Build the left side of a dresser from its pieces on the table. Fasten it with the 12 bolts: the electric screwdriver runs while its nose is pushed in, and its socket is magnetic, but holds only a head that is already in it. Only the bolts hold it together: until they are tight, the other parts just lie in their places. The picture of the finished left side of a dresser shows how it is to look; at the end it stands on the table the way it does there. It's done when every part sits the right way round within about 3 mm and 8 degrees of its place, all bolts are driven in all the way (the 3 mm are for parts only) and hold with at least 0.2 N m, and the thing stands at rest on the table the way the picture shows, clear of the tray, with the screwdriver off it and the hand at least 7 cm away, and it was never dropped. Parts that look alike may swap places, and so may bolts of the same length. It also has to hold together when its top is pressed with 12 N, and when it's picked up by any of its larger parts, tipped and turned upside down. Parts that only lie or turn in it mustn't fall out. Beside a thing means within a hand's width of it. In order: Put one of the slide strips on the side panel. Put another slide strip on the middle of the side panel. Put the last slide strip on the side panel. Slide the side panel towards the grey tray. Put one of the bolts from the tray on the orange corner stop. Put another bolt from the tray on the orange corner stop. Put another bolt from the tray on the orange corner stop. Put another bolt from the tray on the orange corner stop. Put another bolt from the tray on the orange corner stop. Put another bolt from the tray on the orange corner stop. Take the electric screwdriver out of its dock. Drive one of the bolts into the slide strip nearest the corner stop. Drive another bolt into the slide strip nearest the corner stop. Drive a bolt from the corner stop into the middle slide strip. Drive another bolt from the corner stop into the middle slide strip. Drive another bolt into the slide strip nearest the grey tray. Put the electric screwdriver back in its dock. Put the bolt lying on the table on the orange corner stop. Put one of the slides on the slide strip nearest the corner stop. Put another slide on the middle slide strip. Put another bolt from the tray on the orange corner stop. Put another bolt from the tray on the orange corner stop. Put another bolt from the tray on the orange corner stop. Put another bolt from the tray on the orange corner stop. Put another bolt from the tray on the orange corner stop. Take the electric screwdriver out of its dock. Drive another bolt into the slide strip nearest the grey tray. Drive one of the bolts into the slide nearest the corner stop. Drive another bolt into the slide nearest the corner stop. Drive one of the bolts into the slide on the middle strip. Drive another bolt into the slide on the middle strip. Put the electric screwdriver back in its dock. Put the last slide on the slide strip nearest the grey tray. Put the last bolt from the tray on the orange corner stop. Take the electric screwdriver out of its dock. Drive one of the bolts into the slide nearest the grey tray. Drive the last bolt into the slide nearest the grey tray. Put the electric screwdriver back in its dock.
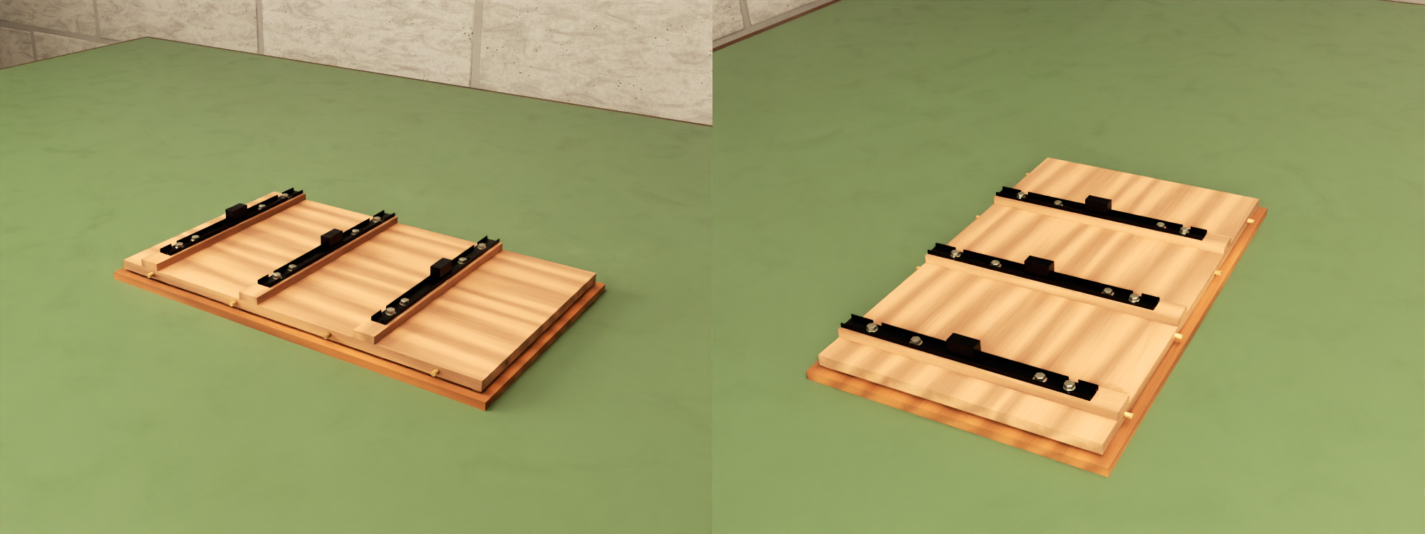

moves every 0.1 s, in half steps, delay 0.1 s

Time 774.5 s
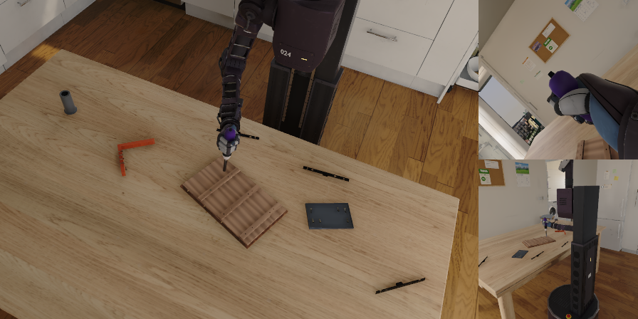C552 R516749452557489419418483445000t530553587i517529564m504526562r493523559l482526550e512760566

R502516498
R502510498
Rm500512485
Rr500512485
R502498500
